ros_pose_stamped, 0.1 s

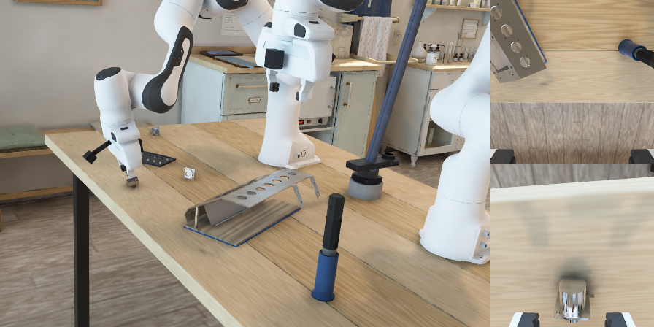R 639 -307 52, -19 2 -98, -7 -100 -1, 46. L 518 224 385, 0 0 -100, 0 100 0, 80. Camera 1229 1119 595, -54 -78 -31, -83 55 8
right_pose: {position: {x: 0.6386, y: -0.3074, z: 0.0520}, orientation: {x: -0.995, y: 0.034, z: 0.098, w: 0.008}}
right_gripper: {position: 0.0460}
left_pose: {position: {x: 0.5176, y: 0.2242, z: 0.3853}, orientation: {x: 0.000, y: -1.000, z: 0.000, w: 0.001}}
left_gripper: {position: 0.0800}

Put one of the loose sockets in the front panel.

right_pose: {position: {x: 0.6380, y: -0.3069, z: 0.0501}, orientation: {x: -0.995, y: 0.035, z: 0.098, w: 0.008}}
